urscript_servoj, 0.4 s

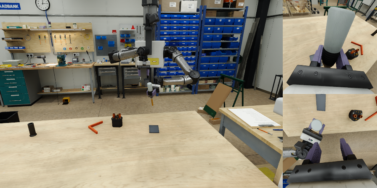R joints 86 8 -77 77 84 -102 -137, 561 30 433, 0 0 -100, 42 -91 0, 56. L joints 49 38 -78 112 -14 -55 -101, 564 88 276, 90 -29 -31, -31 -95 0, 38. Torso joints 463. Base. Camera 1810 263 689, -93 -19 -32, -19 98 -1
servoj([1.5085, 0.1363, -1.3432, 1.3459, 1.4618, -1.7729, -2.3836]) # right
rq_move(102) # right
servoj([0.8491, 0.6558, -1.3661, 1.9566, -0.2400, -0.9657, -1.7629]) # left
rq_move(152) # left
set_torso([0.463])
set_base([0.000, 0.000, 0.0000])

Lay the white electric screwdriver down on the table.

servoj([1.5089, 0.1358, -1.3433, 1.3442, 1.4616, -1.7731, -2.3843]) # right
servoj([0.8911, 0.6778, -1.3447, 1.9864, 0.0211, -1.2092, -1.8084]) # left
rq_move(255) # left
set_base([0.000, 0.000, -0.0005])
